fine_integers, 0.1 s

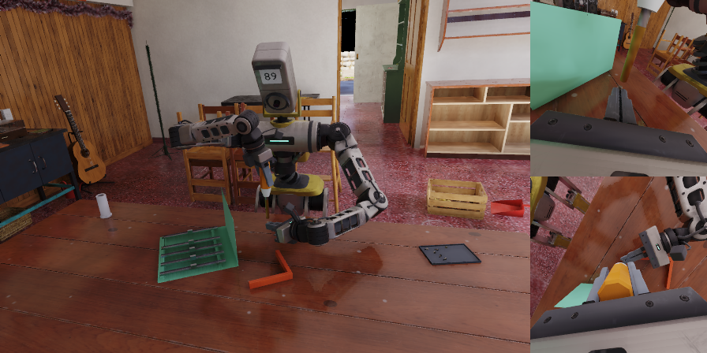R 374 15 1001, -18 19 -97, 70 72 1, 33. L 386 22 838, -50 -83 -24, -86 52 0, 2. Base. Camera 1347 304 1417, -89 -27 -37, -26 96 -6
37371,1530,100052,-10897,-26860,-1544,3252,38584,2172,83829,9205,-16336,7193,173,0,0,0

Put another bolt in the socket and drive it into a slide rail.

37369,1538,100044,-10900,-26859,-1558,2256,38572,2172,83837,9206,-16337,7190,0,0,0,0
